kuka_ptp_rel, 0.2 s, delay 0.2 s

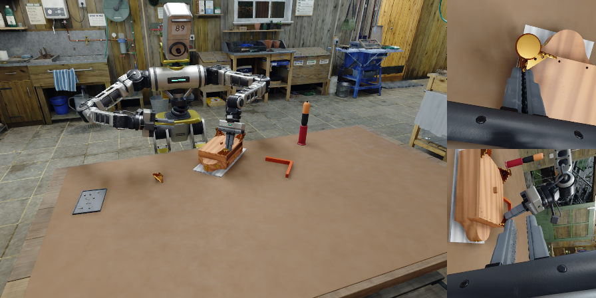R joints 53 54 -56 98 -36 55 -166, 448 -91 973, 0 98 -17, 0 17 98, 15. L joints 86 42 -91 92 -97 66 10, 537 146 864, 27 -23 -93, -67 -74 -1, 3. Torso joints 341. Base. Camera 1610 -195 1407, -86 26 -44, 29 96 0

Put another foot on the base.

L: PTP_REL {A1 -0.05, A2 0.03, A3 -0.07, A4 0.42, A5 -0.24, A6 -0.05, A7 0.44}
L: GRIP(0.5)
